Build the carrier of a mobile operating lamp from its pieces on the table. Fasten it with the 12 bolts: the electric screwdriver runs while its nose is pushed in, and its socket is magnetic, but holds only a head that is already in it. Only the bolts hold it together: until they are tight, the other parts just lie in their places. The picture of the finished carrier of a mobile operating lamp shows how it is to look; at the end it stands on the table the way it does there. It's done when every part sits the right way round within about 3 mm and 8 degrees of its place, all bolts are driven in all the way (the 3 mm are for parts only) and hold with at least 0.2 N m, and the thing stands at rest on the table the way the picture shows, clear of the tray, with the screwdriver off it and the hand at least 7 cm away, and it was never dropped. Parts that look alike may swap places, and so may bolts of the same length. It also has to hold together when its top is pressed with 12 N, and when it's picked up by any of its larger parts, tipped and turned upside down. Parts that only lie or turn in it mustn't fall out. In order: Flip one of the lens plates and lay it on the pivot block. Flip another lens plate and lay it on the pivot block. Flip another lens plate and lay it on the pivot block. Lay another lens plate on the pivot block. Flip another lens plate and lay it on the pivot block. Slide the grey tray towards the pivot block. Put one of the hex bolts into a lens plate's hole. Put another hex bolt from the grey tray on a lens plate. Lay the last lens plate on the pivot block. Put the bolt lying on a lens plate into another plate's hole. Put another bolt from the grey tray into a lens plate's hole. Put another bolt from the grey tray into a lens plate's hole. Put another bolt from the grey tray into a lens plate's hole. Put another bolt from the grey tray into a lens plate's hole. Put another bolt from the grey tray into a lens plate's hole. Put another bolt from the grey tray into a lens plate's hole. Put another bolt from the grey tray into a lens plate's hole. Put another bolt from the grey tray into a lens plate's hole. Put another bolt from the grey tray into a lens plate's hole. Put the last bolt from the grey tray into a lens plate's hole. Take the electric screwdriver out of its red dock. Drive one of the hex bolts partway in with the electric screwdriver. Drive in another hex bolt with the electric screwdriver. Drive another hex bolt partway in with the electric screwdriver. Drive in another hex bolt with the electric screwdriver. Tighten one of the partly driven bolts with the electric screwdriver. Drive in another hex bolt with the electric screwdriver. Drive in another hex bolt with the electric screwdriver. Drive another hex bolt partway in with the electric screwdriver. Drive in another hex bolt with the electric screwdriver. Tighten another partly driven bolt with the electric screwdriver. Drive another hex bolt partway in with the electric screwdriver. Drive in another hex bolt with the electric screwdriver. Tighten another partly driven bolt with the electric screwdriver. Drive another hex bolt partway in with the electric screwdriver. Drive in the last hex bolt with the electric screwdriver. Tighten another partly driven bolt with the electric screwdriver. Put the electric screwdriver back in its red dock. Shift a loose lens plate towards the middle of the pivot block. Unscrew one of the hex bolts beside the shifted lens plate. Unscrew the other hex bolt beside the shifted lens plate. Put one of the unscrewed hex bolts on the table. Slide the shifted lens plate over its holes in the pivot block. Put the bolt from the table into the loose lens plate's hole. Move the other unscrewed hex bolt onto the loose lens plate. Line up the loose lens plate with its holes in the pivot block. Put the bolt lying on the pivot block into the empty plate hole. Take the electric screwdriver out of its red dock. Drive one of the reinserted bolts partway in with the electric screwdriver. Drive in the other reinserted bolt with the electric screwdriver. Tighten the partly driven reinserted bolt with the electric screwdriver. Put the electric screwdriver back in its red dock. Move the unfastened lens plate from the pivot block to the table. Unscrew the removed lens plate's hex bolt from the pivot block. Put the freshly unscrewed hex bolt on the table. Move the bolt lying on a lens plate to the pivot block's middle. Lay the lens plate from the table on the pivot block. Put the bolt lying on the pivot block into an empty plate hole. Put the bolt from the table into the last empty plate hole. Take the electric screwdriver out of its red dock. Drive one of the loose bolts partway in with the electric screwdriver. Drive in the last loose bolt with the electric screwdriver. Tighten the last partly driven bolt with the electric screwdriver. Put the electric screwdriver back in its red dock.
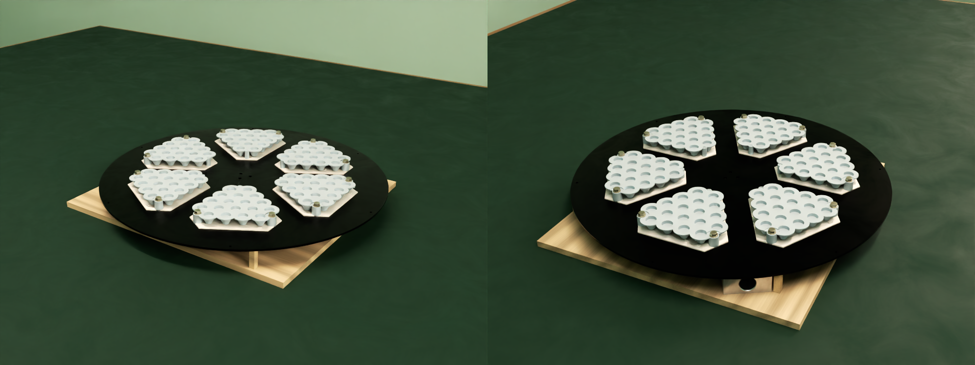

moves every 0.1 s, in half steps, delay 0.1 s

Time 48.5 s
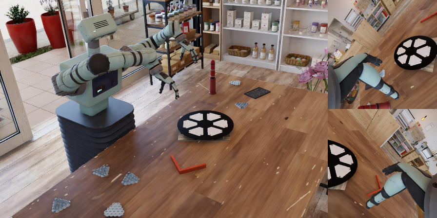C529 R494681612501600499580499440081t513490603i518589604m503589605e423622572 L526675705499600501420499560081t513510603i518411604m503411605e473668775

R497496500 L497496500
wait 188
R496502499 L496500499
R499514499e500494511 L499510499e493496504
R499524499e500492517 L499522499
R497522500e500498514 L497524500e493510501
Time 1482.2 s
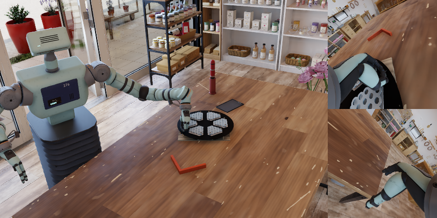C529 R336717522502600499568498427081t513489603i518587605m503589605e248683557 L510748631475597497471495596000t515465589i516456590m506462553e456719697

L499498501t500497499
L499492501t500498499i500501500
L500484500m500500501
L499476499t500498499m500501502
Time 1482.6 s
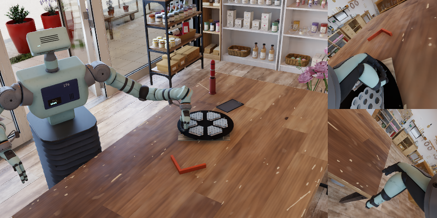C529 R336717522502600499568498427081t513489603i518587605m503589605e248683557 L510747631475597498471495596000t515465590i516457590m506462553e456719697

L497470500500502497500
L499472501503502494500m500501502
L501482499504502490500
L503488497504502484500t500499499
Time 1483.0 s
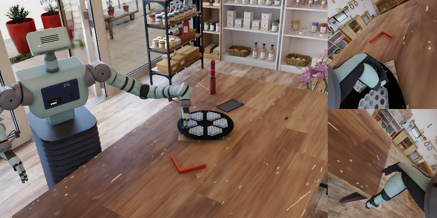C529 R336717522502600499568498427081t513489603i518587605m503589605e248683557 L510742631478598499472494596000t515465590i516457590m506463555e457717698

L503492497506502483500m500500501
L501494499506502483500
L501494499506502483500m500500501
L501496499507502482500
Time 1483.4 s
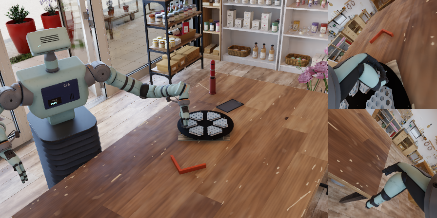C529 R336717522502600499568498427081t513489603i518587605m503589605e248683557 L511741630491599504472494596000t515465590i516457590m506463556e457717699

L503494500507502482500t500499500
L503492500506502483500e496508496
L501494499506502483500m500500501
L501494499506502483500
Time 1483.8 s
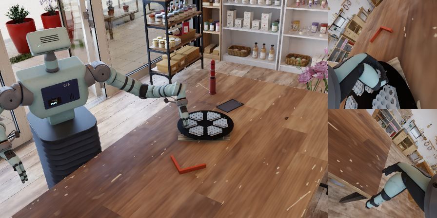C529 R336717522502600499568498427081t513489603i518587605m503589605e248683557 L512740630504599509473492596000t515465590i516457590m506463556e456718699

L500494500506502483500
L500496500506502483500
L503496500506502483500
L503496497506502483500
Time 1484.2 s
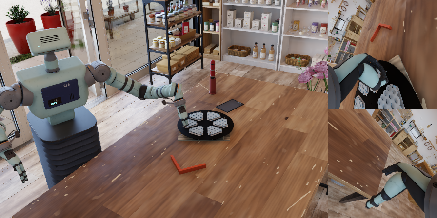C529 R336717522502600499568498427081t513489603i518587605m503589605e248683557 L513740630517597514473491596000t515465590i516457590m506463557e455719699

L503496497509502483500
L503496500507502482500
L503496500506502483500
L503496497506502483500
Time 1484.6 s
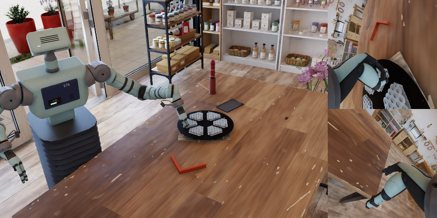C529 R336717522502600499568498427081t513489603i518587605m503589605e248683557 L514739629530593519473489596000t515465590i516457590m506463557e454720700

L503496497506502483500
L501496499506502483500
L501498499506502483500e492512494
L503498500507504482500
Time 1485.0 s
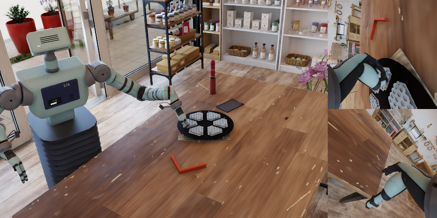C529 R336717522502600499568498427081t513489603i518587605m503589605e248683557 L516739629542588523473488596000t515465590i516457590m506463557e452722699

L503496500507504482500
L503496500506502483500
L503498497506502483500
L503498497506502483500
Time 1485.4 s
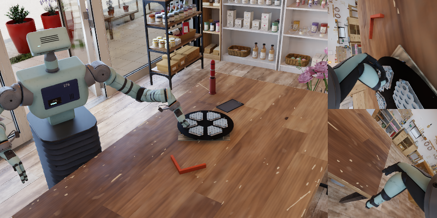C529 R336717522502600499568498427081t513489603i518587605m503589605e248683557 L517739628554580526474487596000t515465590i516457590m506463557e451723700

L503496497506502483500
L501496499506502483500t500499499
L503496500506502483500
L503498500507502482500
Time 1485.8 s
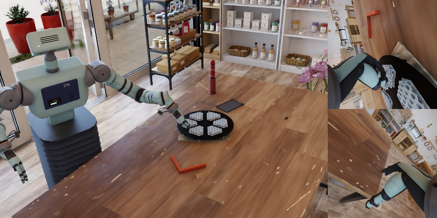C529 R336717522502600499568498427081t513489603i518587605m503589605e248683557 L518738627565571529474485595000t515465590i516457590m506463557e450724700

L501498499506502480500
L501498499504502482500
L501498499506502483500
L504498499506502483500
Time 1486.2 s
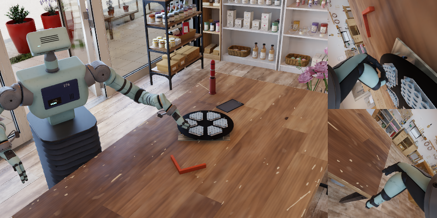C529 R336717522502600499568498427081t513489603i518587605m503589605e248683557 L518738627574560531473485595000t515464590i516457590m506463557e448725700

L504500499506502483500
L503500500506502486500
L501504501504502490500
L499508501501502493500
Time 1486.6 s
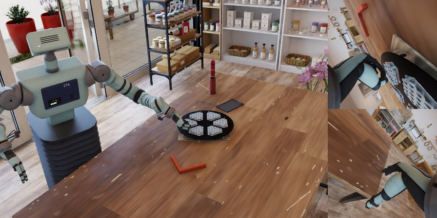C529 R336717522502600499568498427081t513489603i518587605m503589605e248683557 L519738626581549532473483595000t515464590i516457590m506463557e447726701

L497510503
L499508501
L500502503
hold
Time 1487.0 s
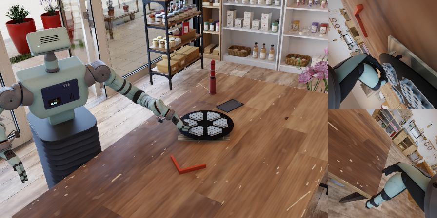C529 R336717522502600499568498427081t513489603i518587605m503589605e248683557 L519741626582547532473483595000t515464590i516457590m506463557e447726701

hold
L499498501
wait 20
L499496501499498499500
L501498501497498497500
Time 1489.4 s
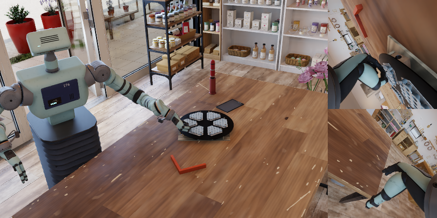C529 R336717522502600499568498427081t513489603i518587605m503589605e248683557 L519741627582547532473484595000t515464590i516457590m506463557e446727701

L503500500492496494500
L501500501487494490500
L501500504486492489500
L503500503486492489500
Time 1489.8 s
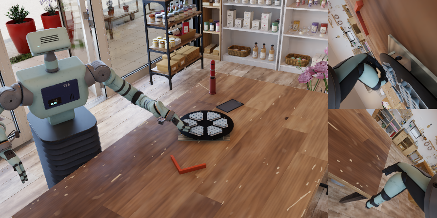C529 R336717522502600499568498427081t513489603i518587605m503589605e248683557 L520741627583545532468492594000t515464590i516457590m506463557e443730701

L501500501487494490500
L499500501490496493500
L499498501493496496500
L500496503497498497500
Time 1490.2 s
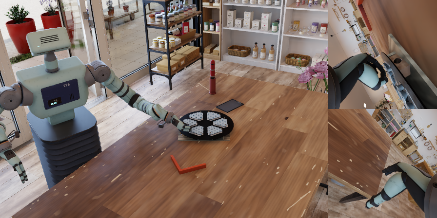C529 R336717522502600499568498427081t513489603i518587605m503589605e248683557 L520742627585543532464502593000t515464590i516457590m506463557e440732700

hold
L499498501
hold
hold
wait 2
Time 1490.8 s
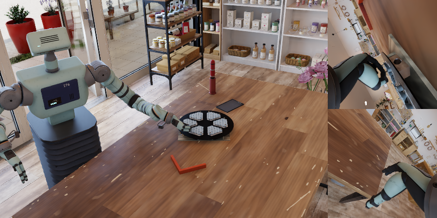C529 R336717522502600499568498427081t513489603i518587605m503589605e248683557 L520741627585542532464503593000t515464590i516457590m506463557e439732700

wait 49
L500498503499500499500
L500498503497500494500
L499498501497500491500
L497500500497500491500
L497500500497500491500
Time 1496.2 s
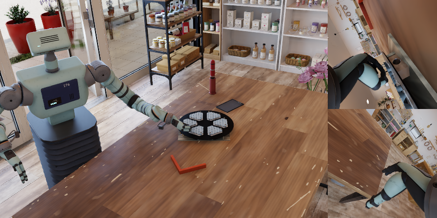C529 R336717522502600499568498427081t513489603i518587605m503589605e248683557 L520742627587539531464506593000t515464590i516457590m506463557e438734700

L499498501499500493500
L499498501
hold
hold
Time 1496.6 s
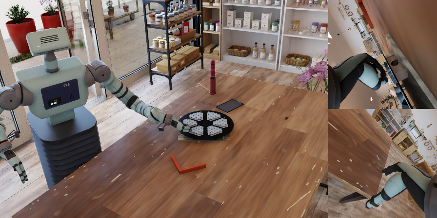C529 R336717522502600499568498427081t513489603i518587605m503589605e248683557 L520742627588536531464508593000t515464590i516457590m506463557e437734700

hold
hold
hold
hold
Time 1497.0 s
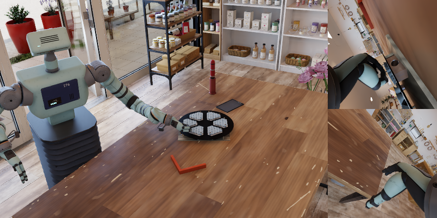C529 R336717522502600499568498427081t513489603i518587605m503589605e248683557 L520742627588536531464508593000t515464590i516457590m506463557e437734700

hold
hold
hold
hold
hold
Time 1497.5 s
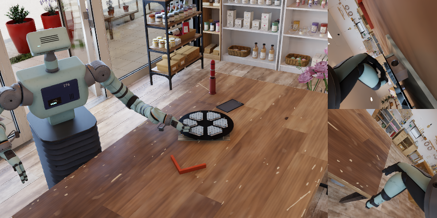C529 R336717522502600499568498427081t513489603i518587605m503589605e248683557 L520742627588536531464508593000t515464590i516457590m506463557e437734700

hold
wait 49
L499500501
hold
hold
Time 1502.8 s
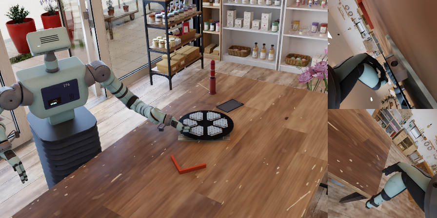C529 R336717522502600499568498427081t513489603i518587605m503589605e248683557 L520742627588536531464508593000t515464590i516457590m506463557e437734700

hold
hold
hold
hold
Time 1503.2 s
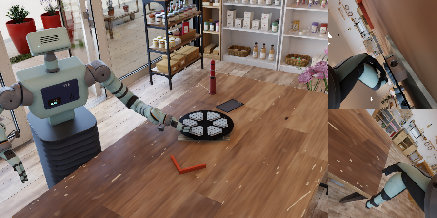C529 R336717522502600499568498427081t513489603i518587605m503589605e248683557 L520742627588536531464508593000t515464590i516457590m506463557e436734700

hold
hold
hold
hold
hold
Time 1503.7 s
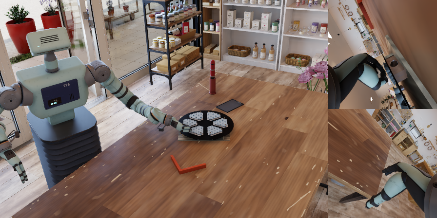C529 R336717522502600499568498427081t513489603i518587605m503589605e248683557 L520742627588536531464508593000t515464590i516457590m506463557e437734700

hold
hold
hold
hold
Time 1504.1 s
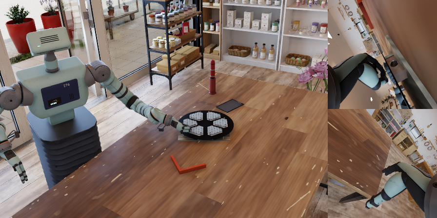C529 R336717522502600499568498427081t513489603i518587605m503589605e248683557 L520742627588536531464508593000t515464590i516457590m506463557e437734700

hold
hold
hold
hold
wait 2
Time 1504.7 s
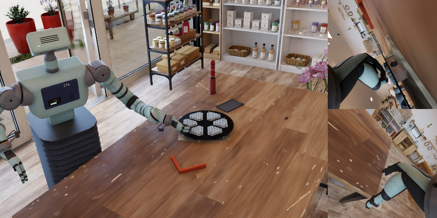C529 R336717522502600499568498427081t513489603i518587605m503589605e248683557 L520742627588536531464508593000t515464589i516457590m506463557e437734700

hold
hold
hold
hold
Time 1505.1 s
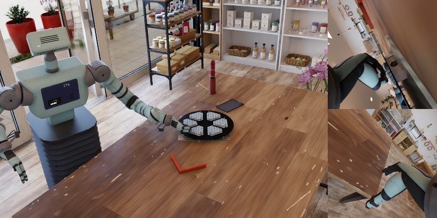C529 R336717522502600499568498427081t513489603i518587605m503589605e248683557 L520742627588536531464508593000t515464589i516457590m506463557e437734700

hold
hold
hold
hold
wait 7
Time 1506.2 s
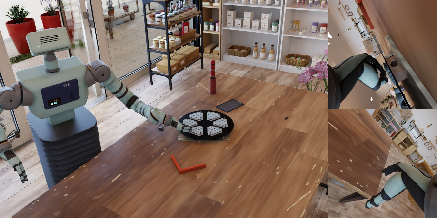C529 R336717522502600499568498427081t513489603i518587605m503589605e248683557 L520742627588536531464508593000t515464589i516457590m506463557e437734700

hold
hold
hold
hold
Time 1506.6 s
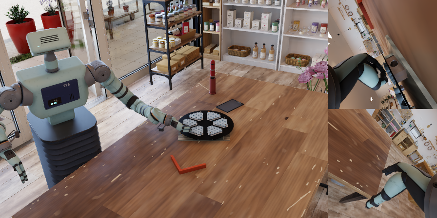C529 R336717522502600499568498427081t513489603i518587605m503589605e248683557 L520742627588536531464508593000t515464589i516457590m506463557e437734700

hold
hold
hold
hold
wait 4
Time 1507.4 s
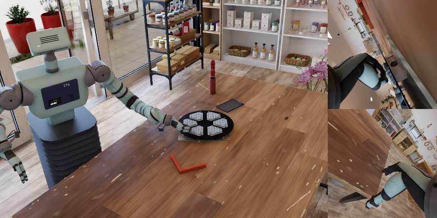C529 R336717522502600499568498427081t513489603i518587605m503589605e248683557 L520742627588536531464508593000t515464589i516457590m506463557e437734700

hold
hold
hold
hold
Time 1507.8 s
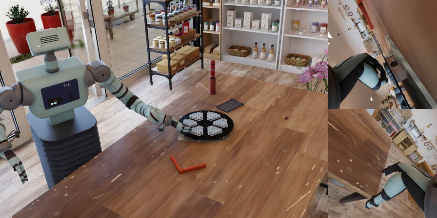C529 R336717522502600499568498427081t513489603i518587605m503589605e248683557 L520742627588536531464508593000t515464589i516457590m506463557e436734700

hold
hold
hold
Lt501496498i500503499
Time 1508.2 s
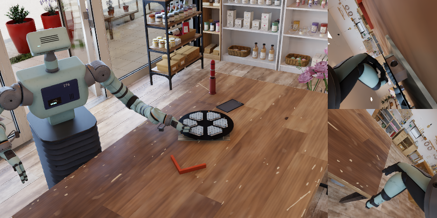C529 R336717522502600499568498427081t513489603i518587605m503589605e248683557 L520742627588536531464508593000t515464589i516457590m506463557e437734700

L499498501t501495498
L499500501t501496498m500500501
L497500503t500499499i500499500m500500502
Lt500503500i499496501
